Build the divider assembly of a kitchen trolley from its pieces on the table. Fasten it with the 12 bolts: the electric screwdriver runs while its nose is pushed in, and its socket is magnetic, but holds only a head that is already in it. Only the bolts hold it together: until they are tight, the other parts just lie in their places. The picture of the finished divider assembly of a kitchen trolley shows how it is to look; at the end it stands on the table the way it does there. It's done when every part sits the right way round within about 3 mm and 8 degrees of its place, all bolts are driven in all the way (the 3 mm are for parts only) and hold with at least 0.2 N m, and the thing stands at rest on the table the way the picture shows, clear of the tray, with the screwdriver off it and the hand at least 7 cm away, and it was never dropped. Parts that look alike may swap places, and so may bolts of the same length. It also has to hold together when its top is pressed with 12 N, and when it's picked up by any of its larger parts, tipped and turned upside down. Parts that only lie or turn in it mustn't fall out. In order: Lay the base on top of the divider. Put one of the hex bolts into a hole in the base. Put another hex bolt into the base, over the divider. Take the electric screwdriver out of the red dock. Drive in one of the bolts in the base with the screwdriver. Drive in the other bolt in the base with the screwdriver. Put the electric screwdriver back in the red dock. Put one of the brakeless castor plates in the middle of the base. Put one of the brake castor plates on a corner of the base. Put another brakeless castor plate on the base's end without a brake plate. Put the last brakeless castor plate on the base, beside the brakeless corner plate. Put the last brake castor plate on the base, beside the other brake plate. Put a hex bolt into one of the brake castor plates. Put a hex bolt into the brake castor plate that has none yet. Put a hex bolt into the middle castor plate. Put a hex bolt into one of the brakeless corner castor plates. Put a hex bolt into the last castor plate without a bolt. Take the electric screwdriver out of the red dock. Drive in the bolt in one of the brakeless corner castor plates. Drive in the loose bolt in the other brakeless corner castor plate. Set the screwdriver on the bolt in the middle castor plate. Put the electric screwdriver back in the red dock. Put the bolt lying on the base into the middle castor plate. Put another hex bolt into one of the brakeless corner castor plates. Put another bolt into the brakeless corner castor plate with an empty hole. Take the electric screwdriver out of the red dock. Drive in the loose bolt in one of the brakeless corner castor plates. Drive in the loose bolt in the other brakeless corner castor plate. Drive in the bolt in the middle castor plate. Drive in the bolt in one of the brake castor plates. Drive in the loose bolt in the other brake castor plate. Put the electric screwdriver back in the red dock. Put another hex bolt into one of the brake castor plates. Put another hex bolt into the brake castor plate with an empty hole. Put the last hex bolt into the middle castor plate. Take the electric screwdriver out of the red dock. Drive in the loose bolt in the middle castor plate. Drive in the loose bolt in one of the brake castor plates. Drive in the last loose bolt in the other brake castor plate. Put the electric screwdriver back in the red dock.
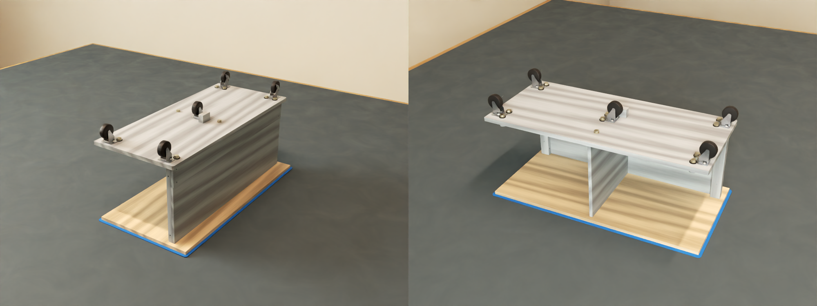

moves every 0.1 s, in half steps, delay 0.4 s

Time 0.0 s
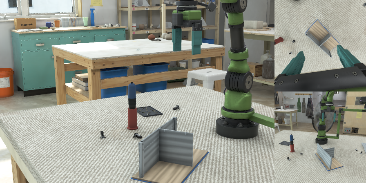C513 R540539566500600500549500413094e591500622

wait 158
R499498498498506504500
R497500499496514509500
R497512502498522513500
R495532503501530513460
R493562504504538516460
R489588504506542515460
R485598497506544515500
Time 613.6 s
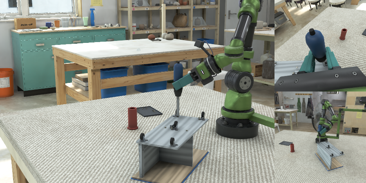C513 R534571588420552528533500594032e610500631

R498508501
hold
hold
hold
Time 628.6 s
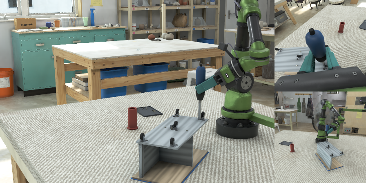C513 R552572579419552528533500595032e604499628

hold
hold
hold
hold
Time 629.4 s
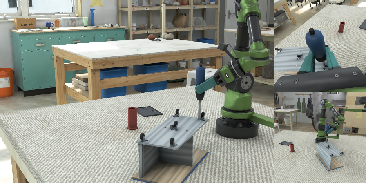C513 R552573579420553528533500595032e604499628

hold
hold
hold
hold
hold
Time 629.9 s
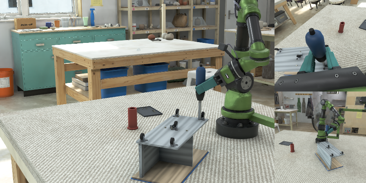C513 R552573579419552528533500595032e603499627

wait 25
R498504501
R498498501
R500490500
R500484500
R500476500
R500470500
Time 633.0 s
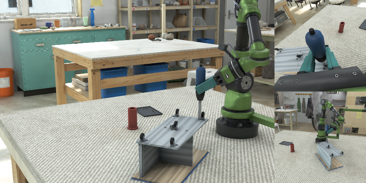C513 R552573579419552528533500595032e604499628

R494466494495502496500
R488462486490502490500
R469466467486498483500
R448476445484492477500
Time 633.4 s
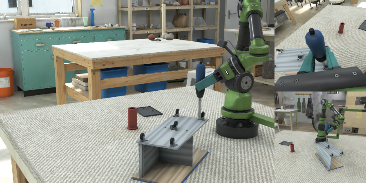C513 R552569579420553528533500595032e608499630

R434488432486490480500
R428498426491490489500
R433502430497494502500
R440504440502500515500
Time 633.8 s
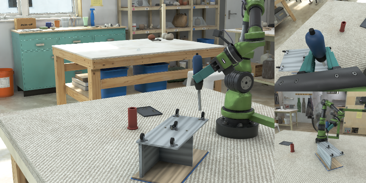C513 R549562575425561524533504594032e611500632

R455508454507504521500
R471516473515506522500
R486518487515506519500
R495518496515506514500
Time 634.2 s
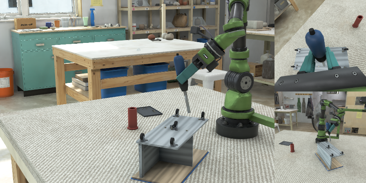C513 R534561561430569515528507596032e594500624

R499520498
R502522499
R501518502
R500514500
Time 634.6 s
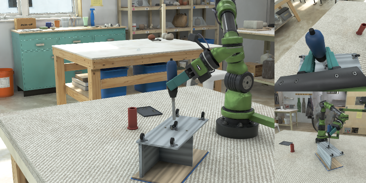C513 R526564554421556524531503595032e581505612

R500508500
R500504500
R500502500
R501502502
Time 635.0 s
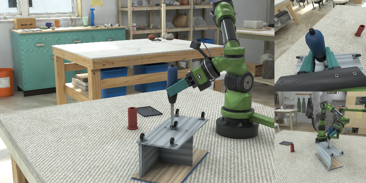C513 R526568554420553527532500595032e578506609

R498500501
R497500499
R498500497
R501500495
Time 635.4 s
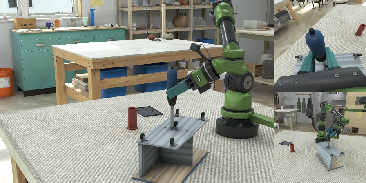C513 R526570554420553527532500595032e578507608

R504500495
R508500498
R507500500e495500503
R503500505
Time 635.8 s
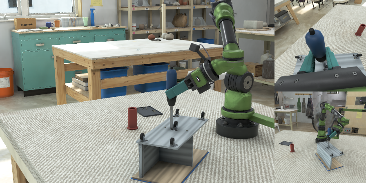C513 R526570554420553528533500595032e577507608

R495500507
R493502504
R494502501
R495502499
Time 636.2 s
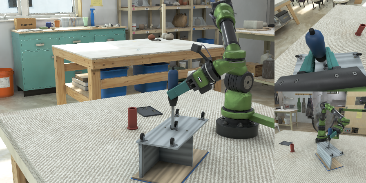C513 R527570553420553527532500595032e577507608

R498502497
R501502497
R502502499
R502502503
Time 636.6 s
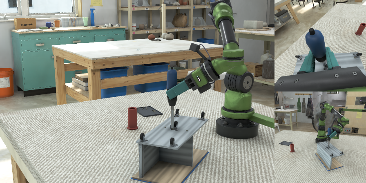C513 R526570554420554527532501595032e577507609

R500502504
R499504505
R495504503
R494504501
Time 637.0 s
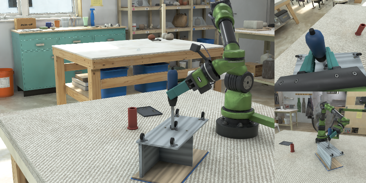C513 R526570553420553528533500595032e577507608

R494504501504502502500
R496504500
hold
R499506503
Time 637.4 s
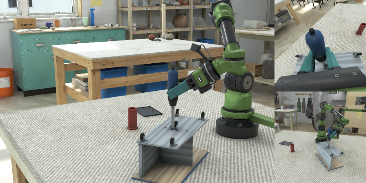C513 R527570554420554526532501595032e577507609

hold
R500508504
R499510505
R498510504
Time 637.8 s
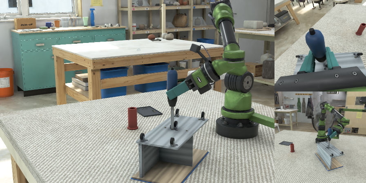C513 R526570553420553527533501595032e576507608

R498510504
hold
R499510505
R499512505
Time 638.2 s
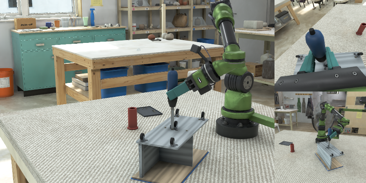C513 R526571553419553527532502595032e576507608

hold
hold
hold
hold
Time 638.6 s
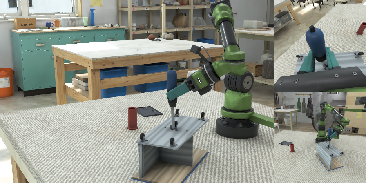C513 R526571553419553526532502595033e576508608

hold
R499512505
hold
hold
R499512505
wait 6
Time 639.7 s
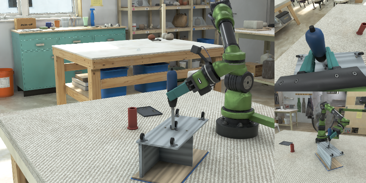C513 R526571553419552527532502595033e576508608

hold
hold
hold
hold
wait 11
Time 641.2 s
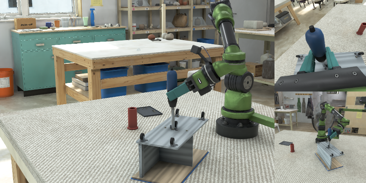C513 R526571553419552527532502595033e576508608

hold
hold
hold
hold
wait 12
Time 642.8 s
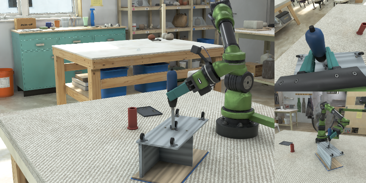C513 R526571553419552527532502595033e576508608

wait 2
R499508505
R499504505
R499496505
R500488507
R500482507
R501472502
R501464497499494503500
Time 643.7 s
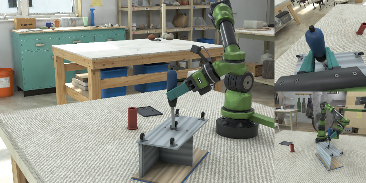C513 R526571553419553527532502595033e576508608

R500462500499484505500
R499462503498476508500
R500464504499470510500
R503476505500470507500
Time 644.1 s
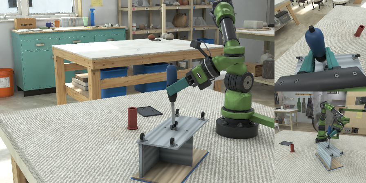C513 R526566554420553527532500595032e578507609

R503490501500472504500
R501506495503474501500
R499522494503480498500
R499528494504488495500
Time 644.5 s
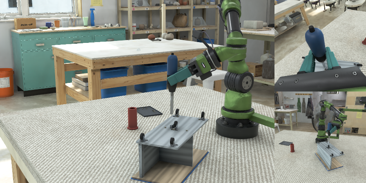C513 R526559554413548510513503599032e586502618

R500522496502494496500
R499512498502496499500
R500504500
R500500500500500500500
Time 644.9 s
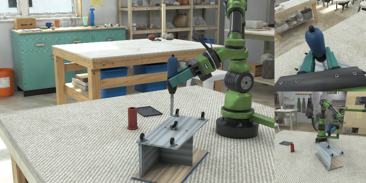C513 R526561553412548496496501600032e594500624

hold
hold
hold
hold
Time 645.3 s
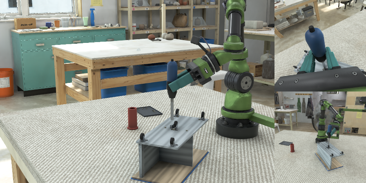C513 R526564553413549494493500600032e593500623

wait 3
R500502500
R502510499
R502518499
R501520502
R501518502
R500514500
R500510500
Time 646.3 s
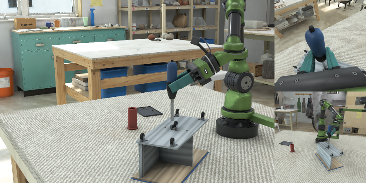C513 R526565553413549495494500600032e592500623

R500506500
R500504500
R501504502
R499502503
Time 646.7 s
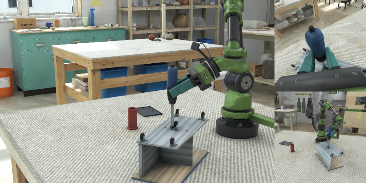C513 R526569553413549495494500600032e590501621

R497498499
R496498498
R500500496
R501500495
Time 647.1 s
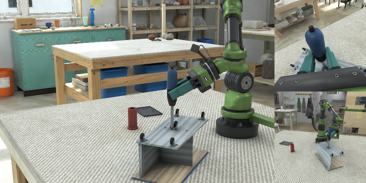C513 R526571553413549495494500600032e589501621

R505498497
R505498501
R505500504
R500500507
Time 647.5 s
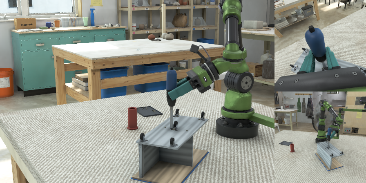C513 R526571553413549495494500600032e588501620

R496500505
R494500501
R495500496
R499498494
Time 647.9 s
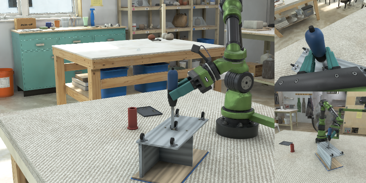C513 R527571553413549495494500600032e589501621

R503498494
R505500497
R505500501
R503500505
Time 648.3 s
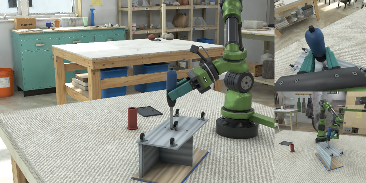C513 R526571553413549495494500600032e588501621

R500500504
R498500504
R497500502
R496500498
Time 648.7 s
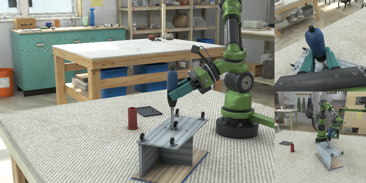C513 R526571552413549495494500600032e588501620

R500500496
hold
hold
R503502501
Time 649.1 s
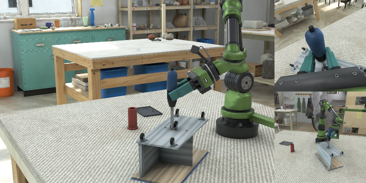C513 R526571553413549495494500600032e588501621

R503504501
R501506502
R500508500
R500508500
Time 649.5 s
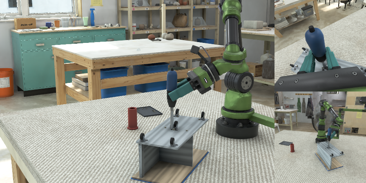C513 R526572553413549495494500600032e588501620

R500508500
hold
hold
R500508500
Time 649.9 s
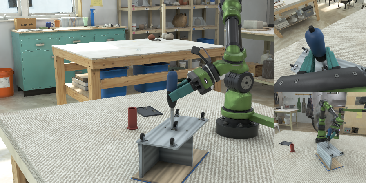C513 R526572553413549495494500600032e588501620

hold
hold
hold
hold
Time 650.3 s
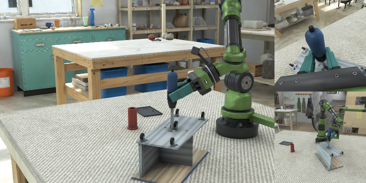C513 R526572553413549495494500600032e587501620

hold
R500506500
hold
hold
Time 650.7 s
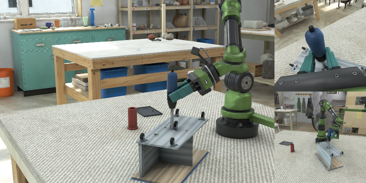C513 R526573553413549495494500600032e587501620

hold
hold
hold
hold
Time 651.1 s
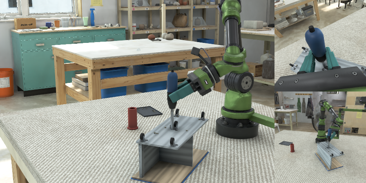C513 R526573553413549495494500600032e587501620

hold
hold
R498506501
hold
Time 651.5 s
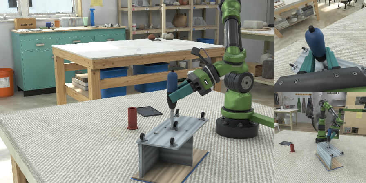C513 R526573553413549495494500600032e587501620

hold
R501506502
hold
R500508500
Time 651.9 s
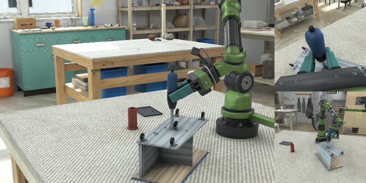C513 R526573553413549495494500600032e587501620

hold
hold
hold
hold
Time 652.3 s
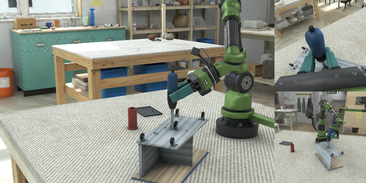C513 R526573553413549495494500600032e587501620

R498508501
hold
hold
hold
